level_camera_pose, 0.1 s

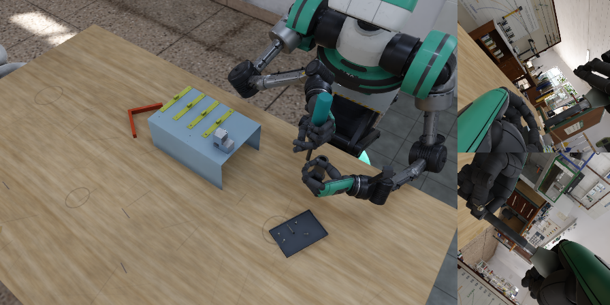R 160 679 555, -73 10 -67, 68 14 -72, 0, tips 16 50 120, 24 46 124, 5 37 119, -10 39 73, -22 38 70. L 200 804 601, -71 -22 67, 69 -1 73, 0, tips 18 -39 106, 20 -52 108, 6 -44 67, -10 -41 60, -21 -41 54. Base. Camera 1013, -1 78 62, 100 1 0
R540670389427510433568514428000t500500500i500500500m500500500r500500500l500500500 L550701400429478567569499573000t500500500i500500500m500500500r500500500l500500500 B500500500

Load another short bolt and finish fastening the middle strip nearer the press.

Rt514526483i490476485m499494496r500501493l502502489 Lt500497499i501503498m500500501r500500501
